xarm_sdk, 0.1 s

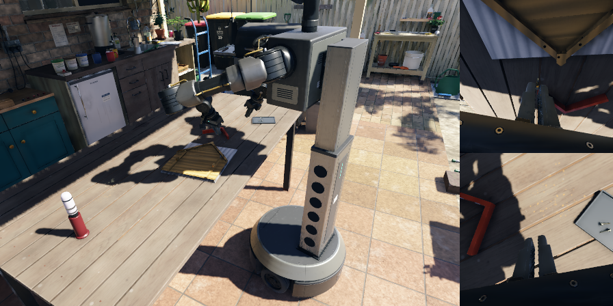R 442 -116 98, 47 -1 -88, -6 -100 -2, 7. L 439 157 96, 0 -40 -92, 100 0 0, 6. Base. Camera -474 1141 767, 56 -65 -51, -78 -63 -4
right.set_servo_cartesian([441.8, -115.8, 98.1, -178.6, -28.3, -4.0])
right.set_gripper_position(57)
left.set_servo_cartesian([439.5, 156.7, 96.5, -179.8, 23.4, 89.8])
left.set_gripper_position(47)
base.move(0.0, 0.0, 0.0)

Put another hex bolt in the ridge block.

right.set_servo_cartesian([442.6, -139.2, 94.8, -179.8, -20.3, -27.1])
right.set_gripper_position(67)
left.set_servo_cartesian([435.9, 187.3, 78.5, -180.2, 20.6, 94.7])
left.set_gripper_position(0)
